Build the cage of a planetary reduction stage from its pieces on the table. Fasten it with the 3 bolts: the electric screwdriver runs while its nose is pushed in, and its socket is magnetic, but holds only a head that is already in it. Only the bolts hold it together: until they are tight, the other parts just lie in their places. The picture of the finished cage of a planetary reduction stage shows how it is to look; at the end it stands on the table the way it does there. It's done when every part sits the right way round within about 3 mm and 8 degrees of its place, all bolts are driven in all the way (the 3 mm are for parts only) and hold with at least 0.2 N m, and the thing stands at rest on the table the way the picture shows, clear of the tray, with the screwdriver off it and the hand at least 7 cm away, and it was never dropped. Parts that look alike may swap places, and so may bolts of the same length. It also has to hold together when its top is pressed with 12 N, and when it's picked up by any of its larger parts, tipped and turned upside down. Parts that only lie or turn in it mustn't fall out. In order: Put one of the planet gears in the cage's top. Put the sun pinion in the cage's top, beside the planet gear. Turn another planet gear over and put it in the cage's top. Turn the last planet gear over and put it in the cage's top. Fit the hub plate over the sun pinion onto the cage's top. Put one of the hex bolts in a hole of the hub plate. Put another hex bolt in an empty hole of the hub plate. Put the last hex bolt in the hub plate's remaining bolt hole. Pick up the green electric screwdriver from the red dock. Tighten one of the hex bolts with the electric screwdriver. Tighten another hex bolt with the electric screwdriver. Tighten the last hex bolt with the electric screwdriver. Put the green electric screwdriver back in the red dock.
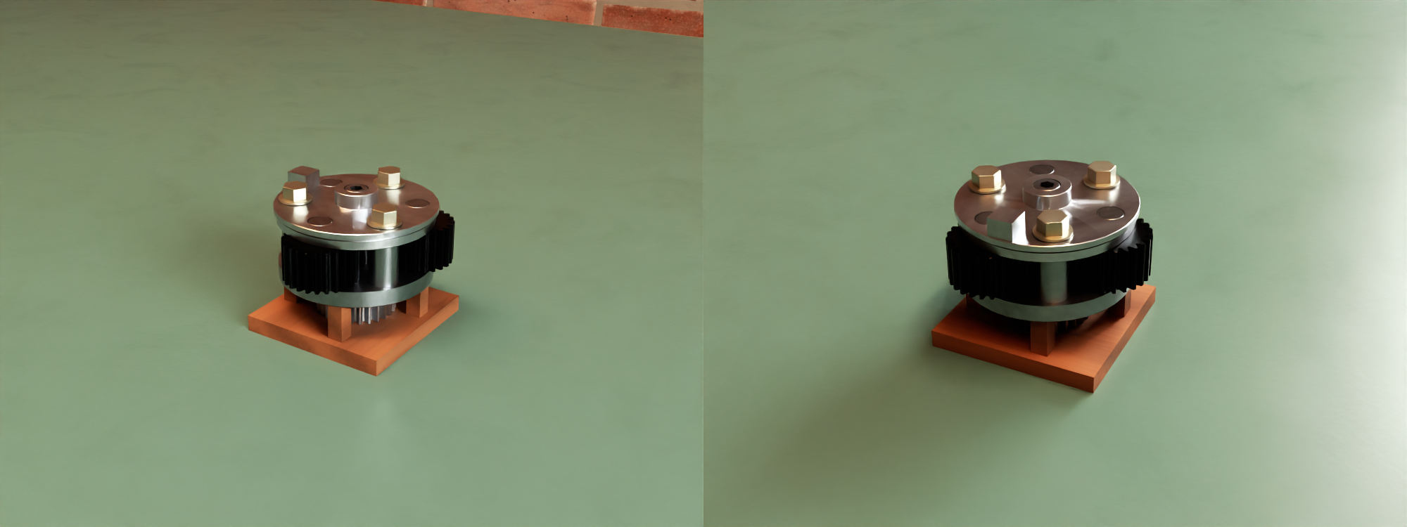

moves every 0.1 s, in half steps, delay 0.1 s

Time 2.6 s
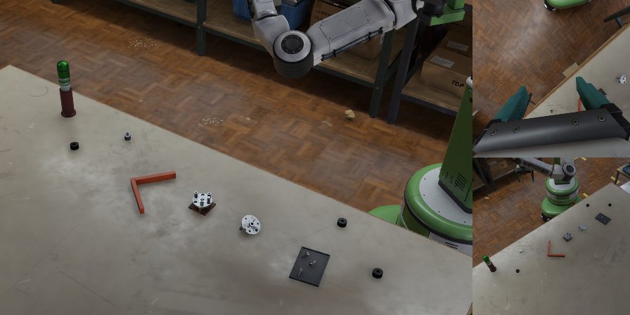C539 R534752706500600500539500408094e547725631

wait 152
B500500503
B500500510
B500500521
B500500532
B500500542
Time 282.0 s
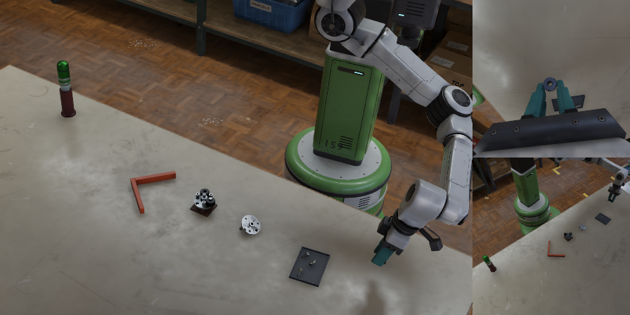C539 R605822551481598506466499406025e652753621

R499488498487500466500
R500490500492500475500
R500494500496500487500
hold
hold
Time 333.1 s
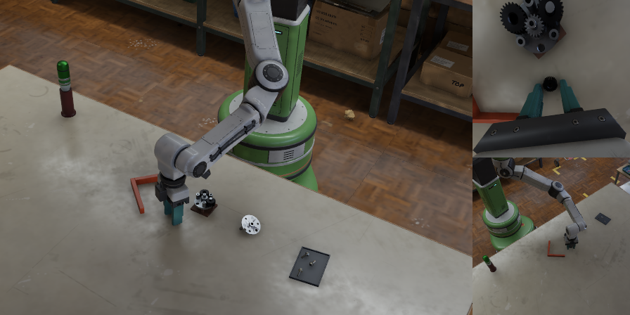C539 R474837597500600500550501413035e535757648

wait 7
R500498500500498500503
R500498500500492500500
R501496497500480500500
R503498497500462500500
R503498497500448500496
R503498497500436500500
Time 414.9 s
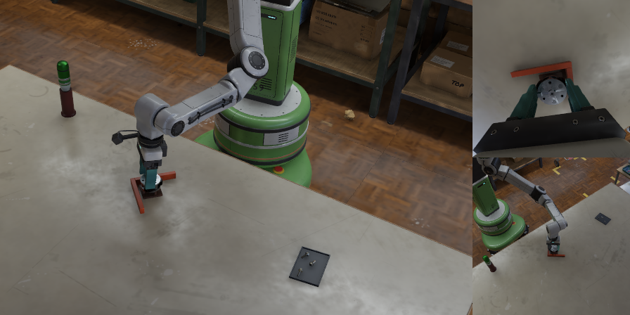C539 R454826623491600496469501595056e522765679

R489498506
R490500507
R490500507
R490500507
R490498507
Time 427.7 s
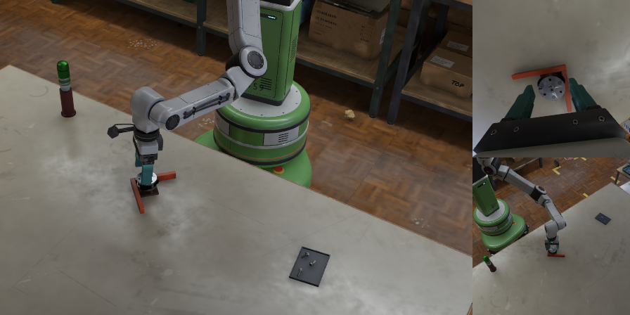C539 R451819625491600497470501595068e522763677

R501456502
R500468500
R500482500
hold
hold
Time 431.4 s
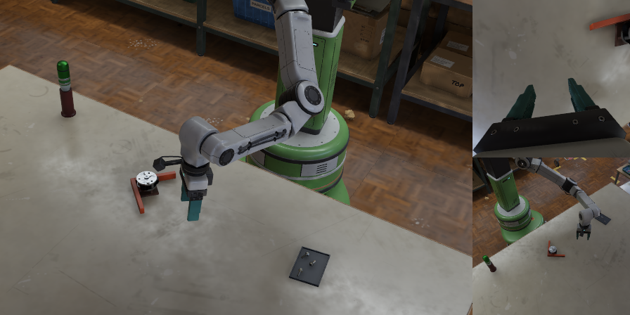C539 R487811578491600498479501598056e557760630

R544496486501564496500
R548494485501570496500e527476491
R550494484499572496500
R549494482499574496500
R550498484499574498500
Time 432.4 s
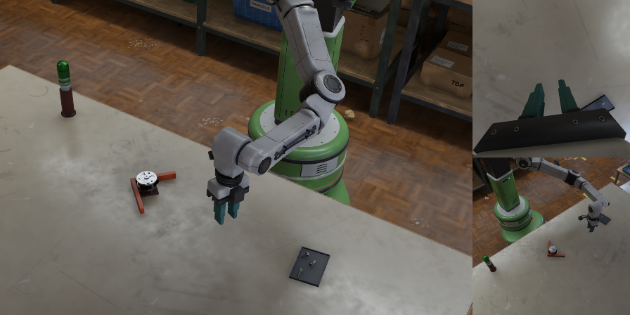C539 R511811570498600501587501548030e571751628

R550504484499574498500e528484502
R547502483498576501500
R550504484498574501500
R550506484498574501500
R551508482498574501500e520486504
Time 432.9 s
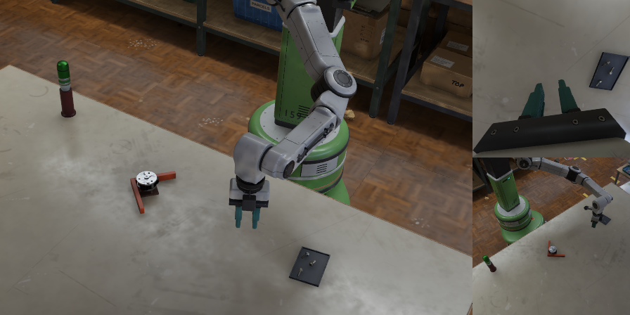C539 R524812566499600501599501483030e578749629

R550506480500574500500
R548506480499574498500
R548508485499576498500
R548508485498576501500
R550508484498574501500
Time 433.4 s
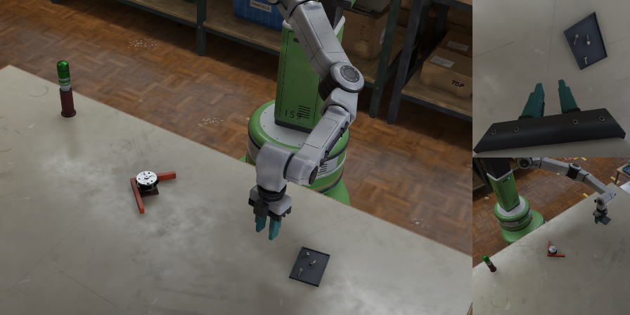C539 R537814561500600500566500425030e582746630

R550510486500574500500e517490501
R550510486500574500500
R548510485500570500500
R542510487500562500500
R530508488500548500500
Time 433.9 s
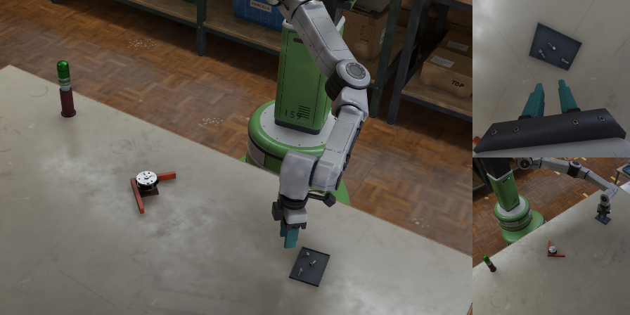C539 R550817557500600500508500400030e585745631

R520504491500532500500
R509500495500516500500
hold
hold
R501500502
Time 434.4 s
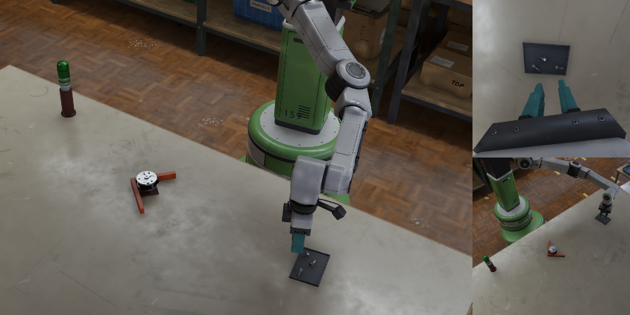C539 R554818555500600500488500401030e584744631

hold
hold
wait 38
R503502501500496500500
R507506508500488500500
R516512516500474500500
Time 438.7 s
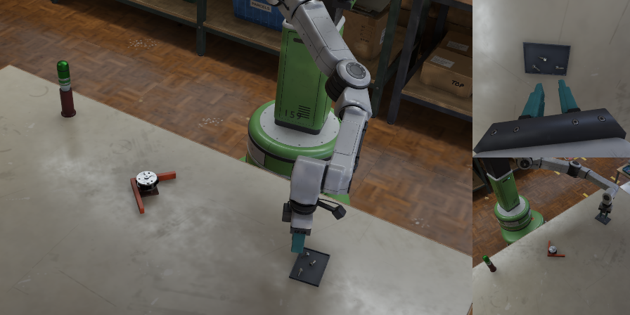C539 R554818556500600500490500401030e585745631

R527520525500458500500
R536528533500444500500e539518531
R542538539499436498500
R539542538500440500500
R529542531500450500500
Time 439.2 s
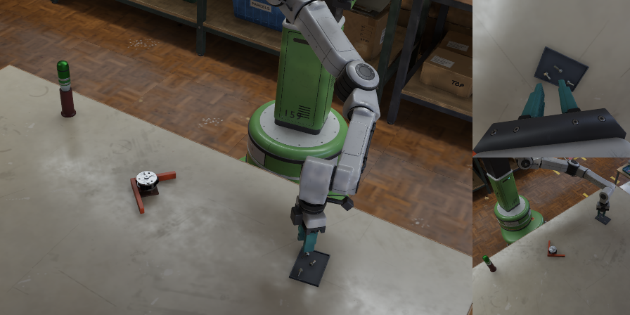C539 R562826564500600500534500406030e594751639

R519532519500464500500
R509522510500480500500
R506514504
hold
hold
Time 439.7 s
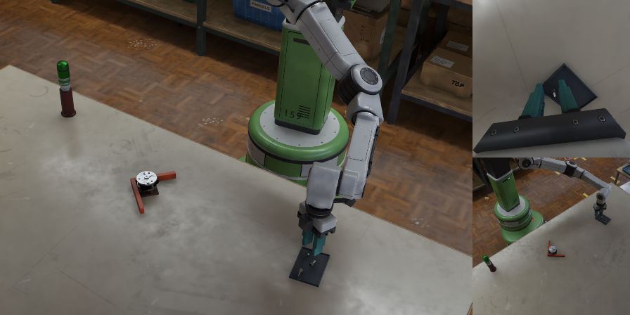C539 R566832567500600500554500416030e596755642

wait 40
R500500500500500500485
R499502498500496500500
R499506498500494500500
R499508498
R499510498500498500500
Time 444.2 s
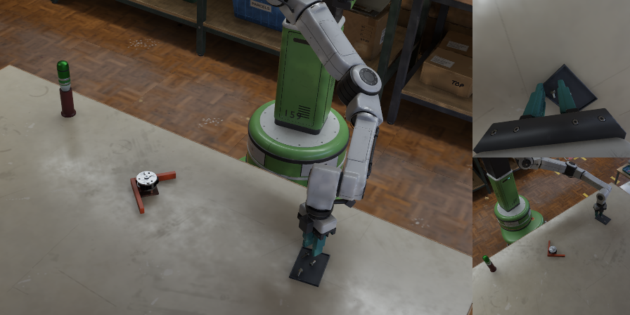C539 R566833567500600500556500417018e595755642

R498510501
R499510503
R499510503
R500510500
R500510500
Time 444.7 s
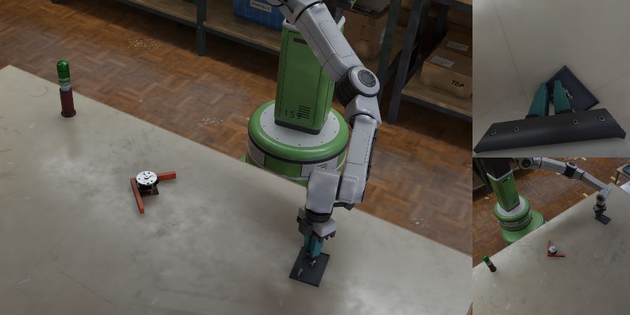C539 R566836567500600500556500417015e594756642

R500500500
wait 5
R500500500500500500485
hold
hold
hold
hold
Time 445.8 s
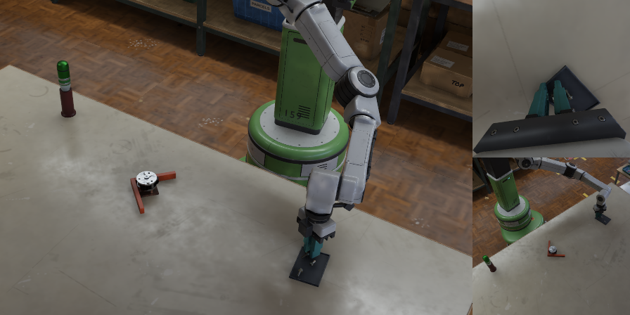C539 R566836567500600500556500417011e594756642

hold
hold
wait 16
R500496500
R500490500
R498480501500502500500
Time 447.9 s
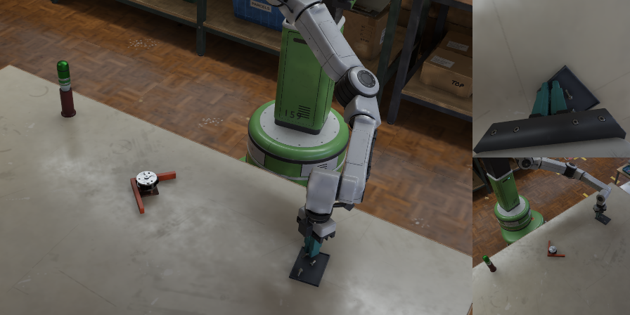C539 R566835567500600500556500417008e594756642

R491470505500510500500
R482466510500522500500
R472468517500538500500
R463472522500550500500
R454478525500562500500
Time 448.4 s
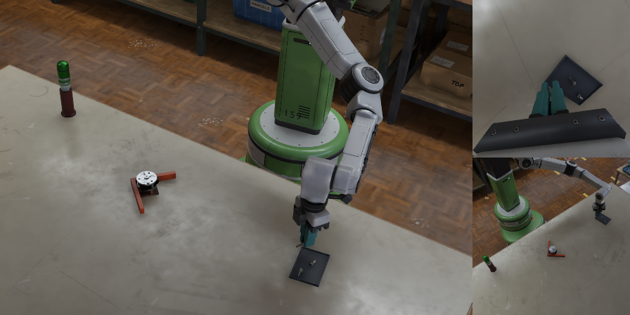C539 R560827570500600499534499406008e597754643

R446480528500568500500e503486495
R440478530500570500500
R436476531500570500500
R434478530502570499500
R433478528499570498500e487482479
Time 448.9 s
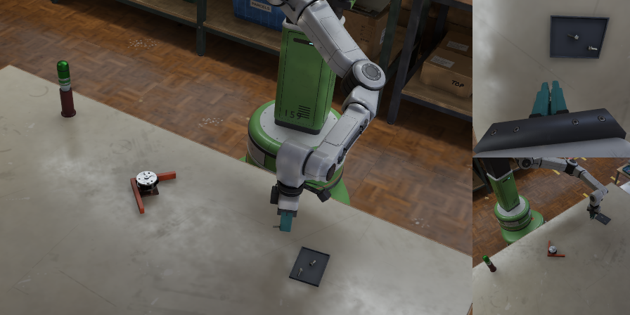C539 R544822577500600499471499404008e597750641

R436480529499570496500
R440482530496572495500
R440484530494572494500
R440484530494572494500
R436486531492574494500e483476480
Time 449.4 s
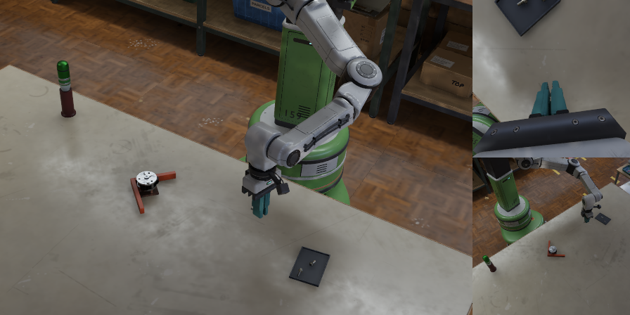C539 R528817585504600494419499441008e593746636

R436486531491572497500
R437486533486570496500
R434486531482566497500
R431488533477564499500
R431490533471560501500
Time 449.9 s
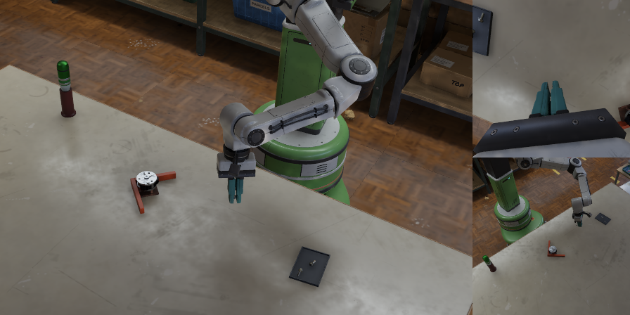C539 R509814594498597475400499506008e589741632

R433490534468560504500
R436490535467558508500
R438490535467556515500
R438490535468554517500
R438492535467546521500
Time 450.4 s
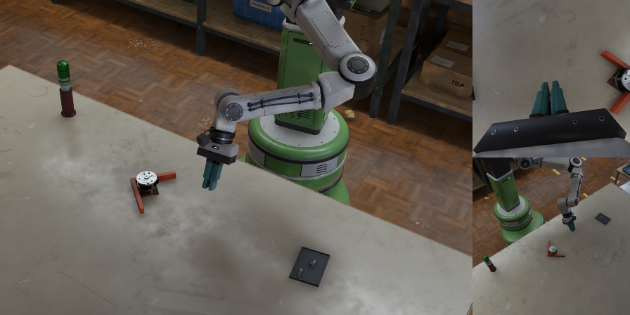C539 R494812602474586456414499551008e590740632

R438494535464538526500
R437494533462530531500
R433494534461522536500
R433496534462518539500
R435496533463516541500
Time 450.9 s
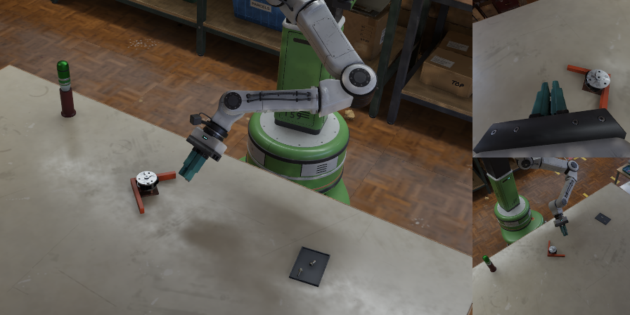C539 R477810611440556443430499572008e593757642

R444496528466516538500
R453498523470514533500
R469502514481510525500e497568570
R480504510488506516500
R491502505494502508500
